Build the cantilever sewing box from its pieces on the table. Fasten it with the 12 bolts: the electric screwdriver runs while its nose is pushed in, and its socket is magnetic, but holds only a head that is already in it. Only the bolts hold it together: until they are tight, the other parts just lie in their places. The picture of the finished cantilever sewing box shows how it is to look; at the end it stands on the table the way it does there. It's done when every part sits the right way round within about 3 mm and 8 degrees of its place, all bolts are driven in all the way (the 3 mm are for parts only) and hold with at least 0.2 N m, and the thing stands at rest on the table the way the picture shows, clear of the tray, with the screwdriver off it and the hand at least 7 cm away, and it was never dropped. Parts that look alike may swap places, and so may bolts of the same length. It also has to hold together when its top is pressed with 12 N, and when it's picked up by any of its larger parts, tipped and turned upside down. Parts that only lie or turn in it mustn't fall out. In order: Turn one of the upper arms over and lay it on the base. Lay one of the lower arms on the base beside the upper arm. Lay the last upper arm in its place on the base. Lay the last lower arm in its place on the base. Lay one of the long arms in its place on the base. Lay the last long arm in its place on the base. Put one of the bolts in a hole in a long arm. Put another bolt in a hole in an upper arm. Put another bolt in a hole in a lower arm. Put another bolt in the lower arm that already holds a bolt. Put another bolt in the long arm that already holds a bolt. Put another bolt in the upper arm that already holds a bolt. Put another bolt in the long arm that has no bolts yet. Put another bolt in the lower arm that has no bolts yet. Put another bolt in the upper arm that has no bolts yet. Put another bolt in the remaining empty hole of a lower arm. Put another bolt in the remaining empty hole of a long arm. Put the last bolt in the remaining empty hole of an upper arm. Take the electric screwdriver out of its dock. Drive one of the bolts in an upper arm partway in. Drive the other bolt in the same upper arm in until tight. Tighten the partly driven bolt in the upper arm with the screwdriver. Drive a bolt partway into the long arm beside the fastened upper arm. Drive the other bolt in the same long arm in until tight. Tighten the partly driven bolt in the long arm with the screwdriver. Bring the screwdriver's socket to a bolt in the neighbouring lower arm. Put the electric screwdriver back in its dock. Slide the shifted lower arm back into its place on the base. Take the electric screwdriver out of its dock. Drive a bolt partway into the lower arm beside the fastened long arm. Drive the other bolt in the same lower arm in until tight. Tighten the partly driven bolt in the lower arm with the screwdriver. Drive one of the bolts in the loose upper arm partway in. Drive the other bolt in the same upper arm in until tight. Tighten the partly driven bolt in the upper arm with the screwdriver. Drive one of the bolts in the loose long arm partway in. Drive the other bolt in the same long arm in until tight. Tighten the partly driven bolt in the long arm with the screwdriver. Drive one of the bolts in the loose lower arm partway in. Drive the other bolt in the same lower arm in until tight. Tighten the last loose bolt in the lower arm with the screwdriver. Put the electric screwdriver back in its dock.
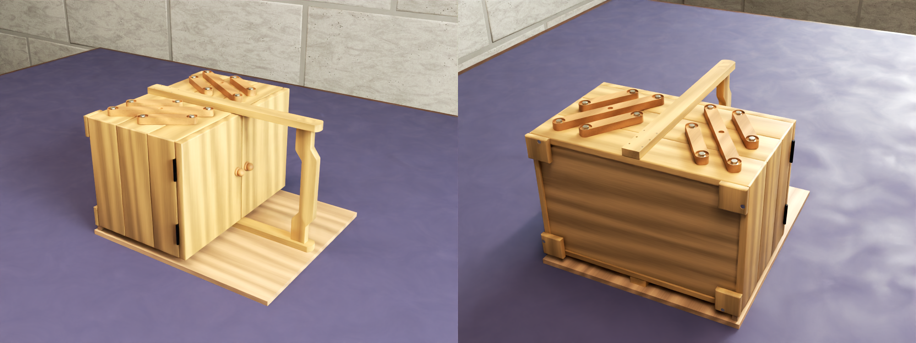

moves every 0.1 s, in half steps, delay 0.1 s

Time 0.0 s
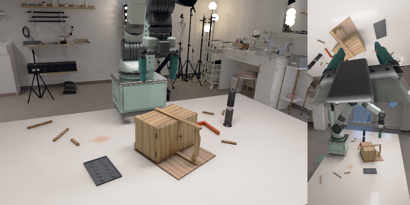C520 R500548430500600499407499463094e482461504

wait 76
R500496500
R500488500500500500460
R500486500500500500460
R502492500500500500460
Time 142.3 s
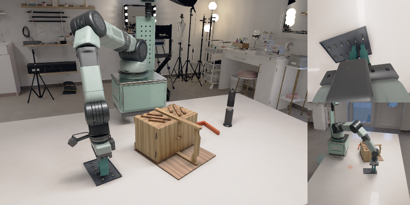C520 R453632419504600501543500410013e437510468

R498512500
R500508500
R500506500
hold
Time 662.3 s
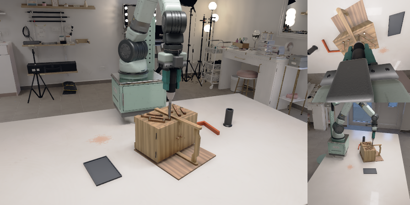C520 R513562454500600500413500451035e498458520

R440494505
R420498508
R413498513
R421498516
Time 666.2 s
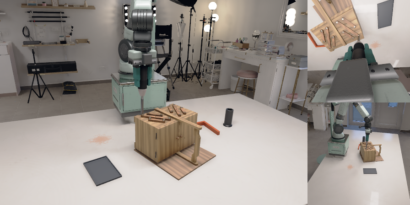C520 R486562461500600500413500451035e485453525

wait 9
R498500498
R498504498
R500504500
R500506502e512502497
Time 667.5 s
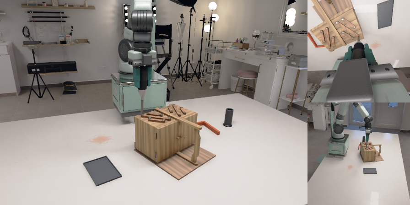C520 R486563460500600500413500451035e485454524

R500510502
R500512502
hold
R500510500
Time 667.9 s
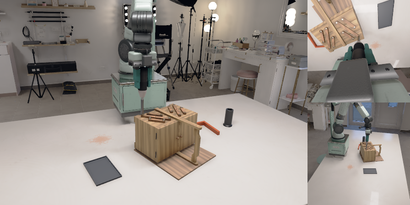C520 R486564461500600500413500451035e487454524

hold
hold
R500510500
R500510502
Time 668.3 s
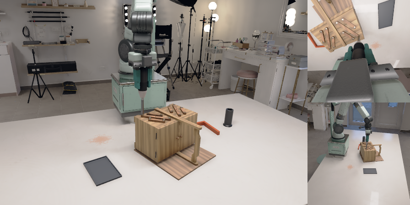C520 R486565460501600500413501451035e487454523

R500506502
hold
R500506500
hold
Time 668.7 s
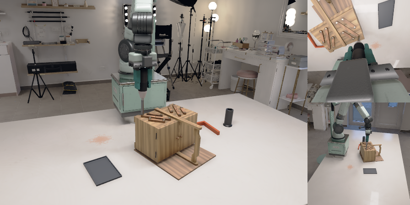C520 R487565461500600500413500451035e487454523

hold
hold
hold
hold
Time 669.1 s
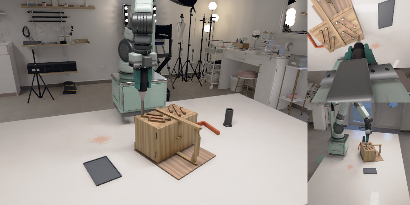C520 R487565461500600500413500451035e487454523

hold
hold
R500506500
hold
